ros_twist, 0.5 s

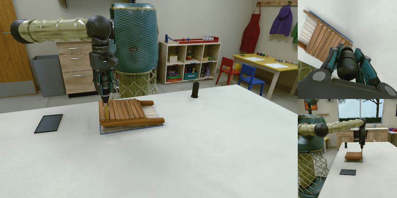R 765 -121 222, 0 -1 -100, 49 -87 1, 35. Base. Camera 1463 4 517, -89 8 -45, 8 100 2

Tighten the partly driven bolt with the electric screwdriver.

twist: {linear: {x: 0.000, y: -0.004, z: -0.002}, angular: {x: 0.00, y: 0.00, z: 0.00}}
gripper: {position: 0.025}
cmd_vel: {linear: {x: 0.000, y: 0.000}, angular: {z: 0.000}}
